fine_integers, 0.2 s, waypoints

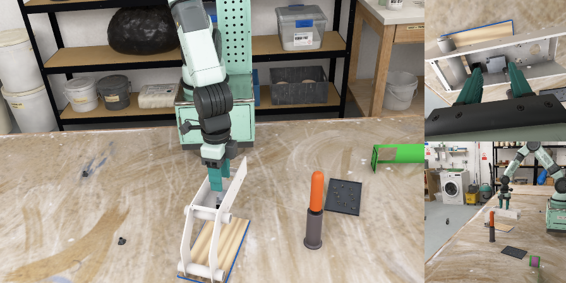R 438 27 950, 1 1 -100, -95 31 0, 47. Camera 1247 88 1579, -84 -8 -54, -4 100 -8
43793,2670,94974,-18358,25372,55,4678

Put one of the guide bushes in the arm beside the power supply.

43835,1536,99173,-17105,25954,282,4678
